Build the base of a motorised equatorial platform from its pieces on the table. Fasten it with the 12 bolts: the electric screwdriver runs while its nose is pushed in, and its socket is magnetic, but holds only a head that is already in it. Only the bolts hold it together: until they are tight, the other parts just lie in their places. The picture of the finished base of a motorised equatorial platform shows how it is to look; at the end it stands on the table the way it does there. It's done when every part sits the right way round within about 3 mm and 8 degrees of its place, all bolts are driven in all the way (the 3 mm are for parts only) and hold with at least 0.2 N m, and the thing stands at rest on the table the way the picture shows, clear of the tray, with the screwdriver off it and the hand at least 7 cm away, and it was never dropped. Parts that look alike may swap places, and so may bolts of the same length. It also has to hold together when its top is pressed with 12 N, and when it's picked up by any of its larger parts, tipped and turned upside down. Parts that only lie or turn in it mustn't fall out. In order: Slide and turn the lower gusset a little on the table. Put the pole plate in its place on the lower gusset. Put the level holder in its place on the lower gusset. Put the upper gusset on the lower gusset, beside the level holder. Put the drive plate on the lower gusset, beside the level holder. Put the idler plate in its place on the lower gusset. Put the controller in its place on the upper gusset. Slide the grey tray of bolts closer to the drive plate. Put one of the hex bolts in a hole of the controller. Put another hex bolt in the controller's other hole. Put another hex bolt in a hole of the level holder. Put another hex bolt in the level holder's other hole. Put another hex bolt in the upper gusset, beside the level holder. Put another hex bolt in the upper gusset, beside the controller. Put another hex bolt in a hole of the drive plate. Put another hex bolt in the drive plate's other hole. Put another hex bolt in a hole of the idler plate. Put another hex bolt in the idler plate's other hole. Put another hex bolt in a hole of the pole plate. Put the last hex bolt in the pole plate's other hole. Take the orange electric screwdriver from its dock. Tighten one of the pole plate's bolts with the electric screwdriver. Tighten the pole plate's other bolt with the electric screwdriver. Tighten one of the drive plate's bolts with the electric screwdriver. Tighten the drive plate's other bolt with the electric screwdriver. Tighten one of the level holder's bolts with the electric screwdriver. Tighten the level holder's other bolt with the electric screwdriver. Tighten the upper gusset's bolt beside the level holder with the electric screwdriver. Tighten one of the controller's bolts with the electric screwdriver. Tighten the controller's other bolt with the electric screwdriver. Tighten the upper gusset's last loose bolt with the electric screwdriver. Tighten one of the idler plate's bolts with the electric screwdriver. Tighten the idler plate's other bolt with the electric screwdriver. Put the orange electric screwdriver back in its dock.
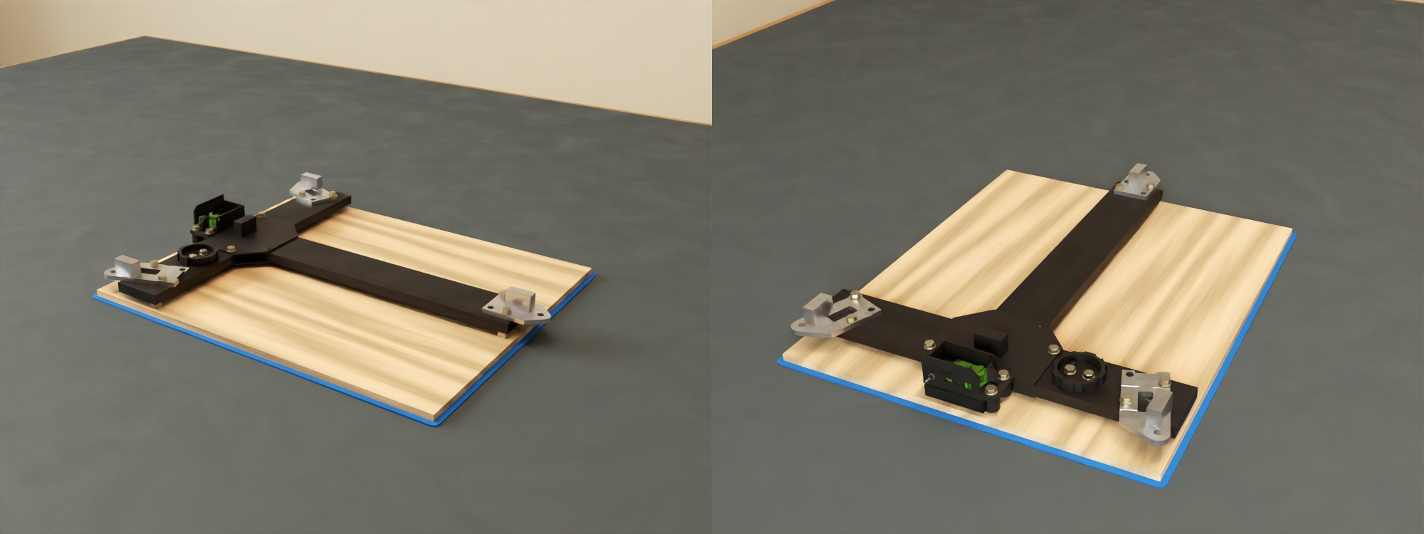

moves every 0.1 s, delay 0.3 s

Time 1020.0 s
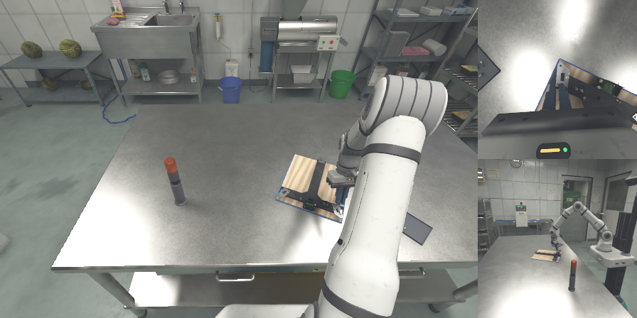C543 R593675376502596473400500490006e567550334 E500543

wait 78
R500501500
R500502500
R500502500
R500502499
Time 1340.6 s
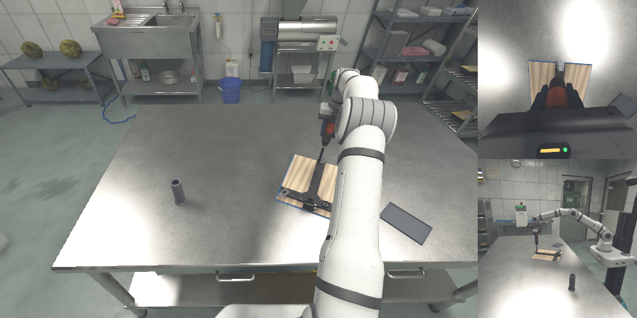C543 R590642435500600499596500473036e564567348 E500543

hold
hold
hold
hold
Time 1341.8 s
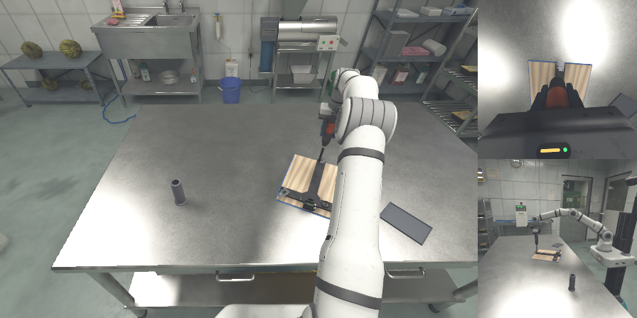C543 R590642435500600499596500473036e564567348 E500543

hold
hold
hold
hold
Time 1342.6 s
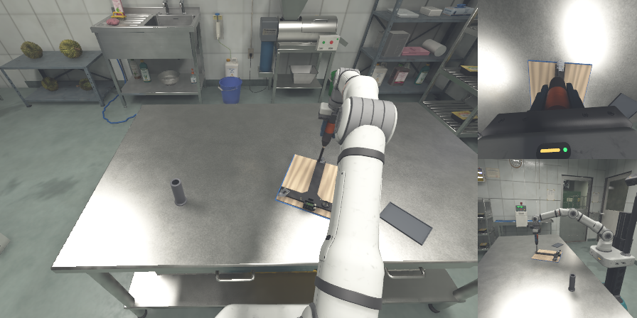C543 R590642435500600499596500473036e564567348 E500543

hold
hold
hold
hold
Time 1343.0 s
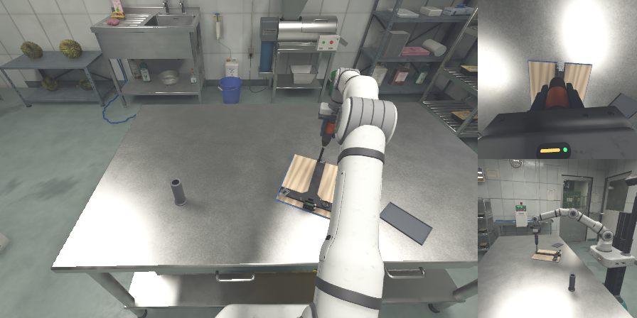C543 R590642435500600499596500473036e564567348 E500543

hold
hold
hold
hold
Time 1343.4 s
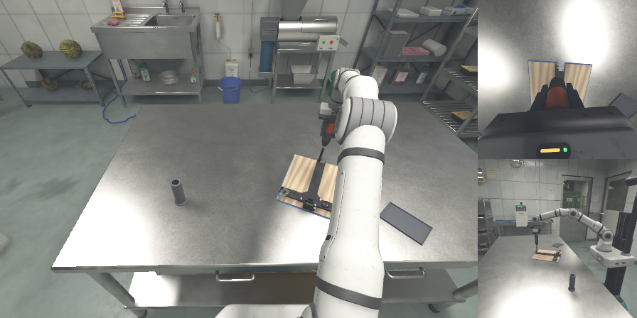C543 R590642435500600499596500473036e564567348 E500543

hold
hold
hold
hold
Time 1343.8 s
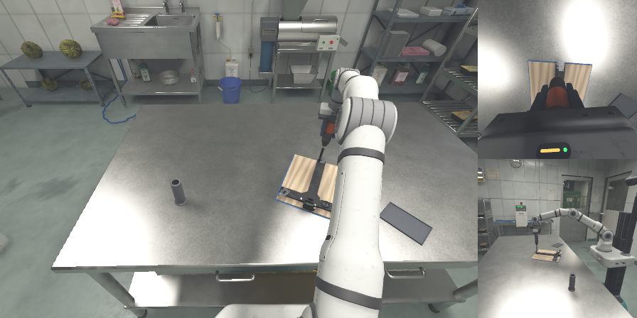C543 R590642435500600499596500473036e564567348 E500543

hold
hold
hold
hold
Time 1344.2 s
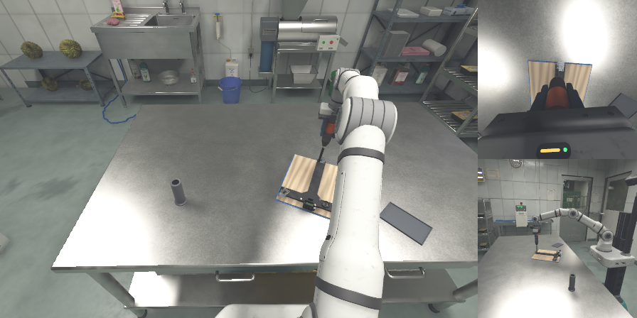C543 R590642435500600499596500473036e564567348 E500543

hold
hold
hold
hold
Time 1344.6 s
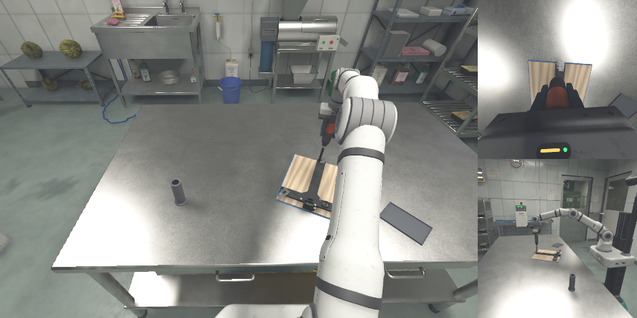C543 R590642435500600499596500473036e564567348 E500543

hold
hold
hold
hold
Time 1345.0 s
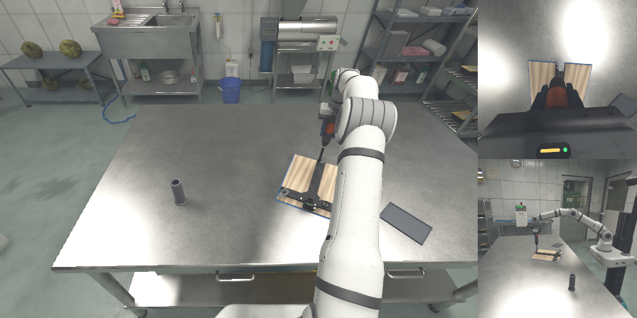C543 R590642435500600499596500473036e564567348 E500543

hold
hold
hold
hold
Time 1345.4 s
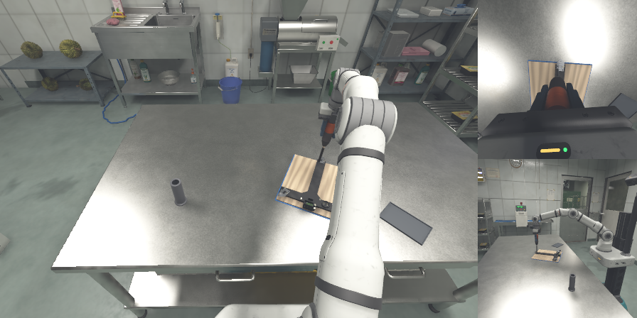C543 R590642435500600499596500473036e564567348 E500543

hold
hold
hold
hold
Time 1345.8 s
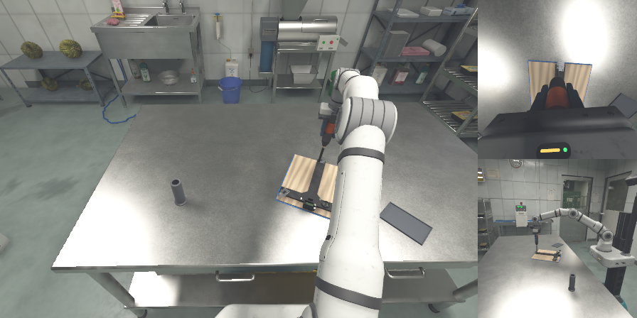C543 R590642435500600499596500473036e564567348 E500543

hold
hold
hold
hold
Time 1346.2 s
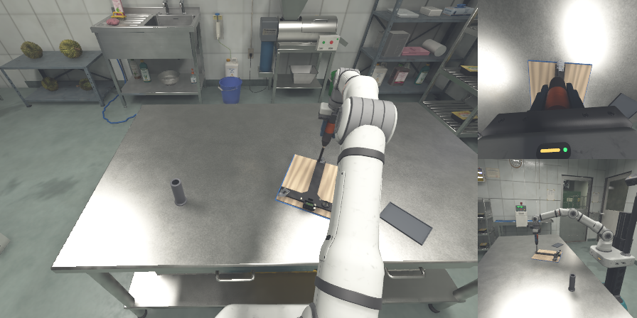C543 R590642435500600499596500473036e564567348 E500543

hold
hold
hold
hold
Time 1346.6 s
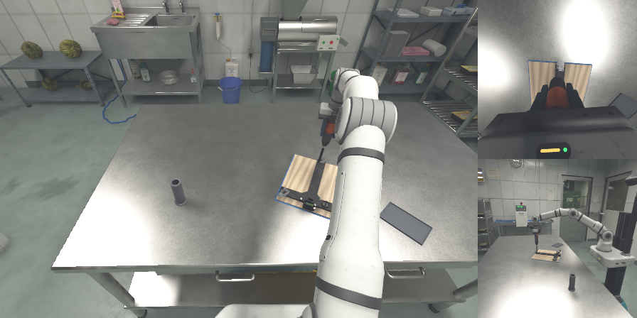C543 R590642435500600499596500473036e564567348 E500543

hold
hold
hold
hold
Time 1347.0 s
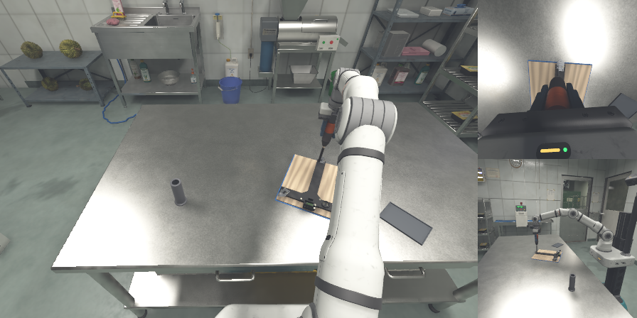C543 R590642435500600499596500473036e564567348 E500543

hold
hold
hold
hold
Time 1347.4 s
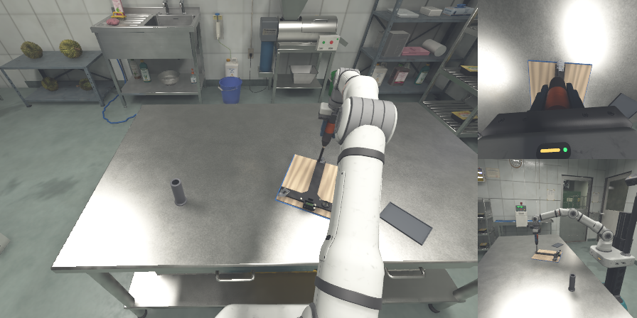C543 R590642435500600499596500473036e564567348 E500543

hold
hold
hold
hold
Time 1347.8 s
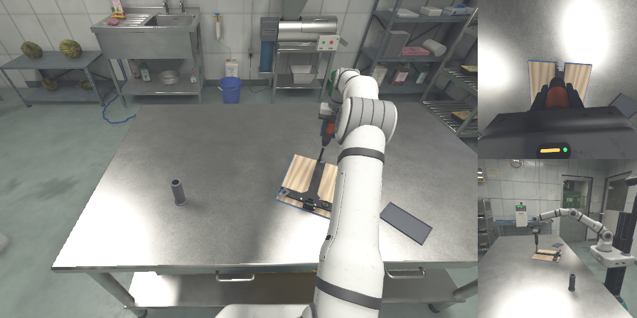C543 R590642435500600499596500473036e564567348 E500543

hold
hold
hold
hold
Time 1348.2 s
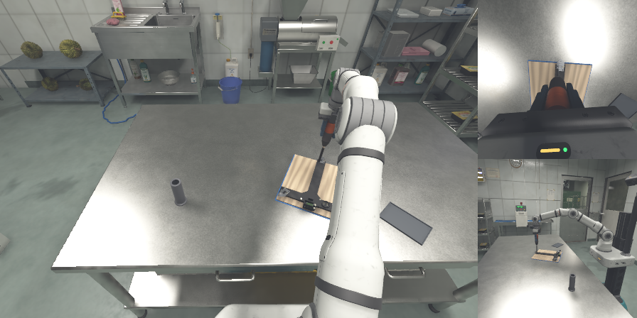C543 R590642435500600499596500473036e564567348 E500543

hold
hold
hold
hold
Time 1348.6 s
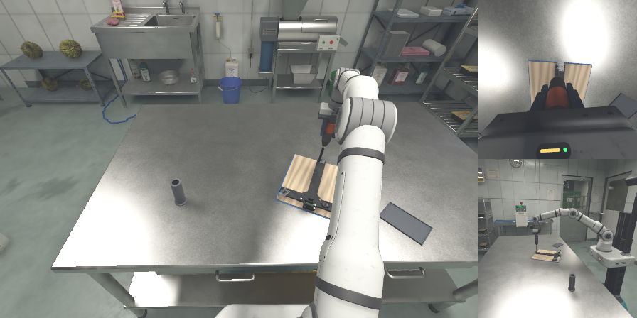C543 R590642435500600499596500473036e564567348 E500543

hold
hold
hold
hold
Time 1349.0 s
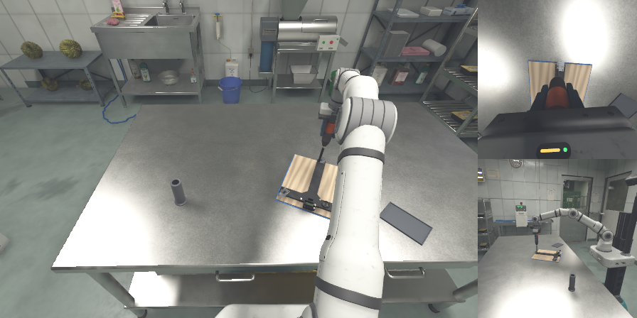C543 R590642435500600499596500473036e564567348 E500543

hold
hold
hold
hold
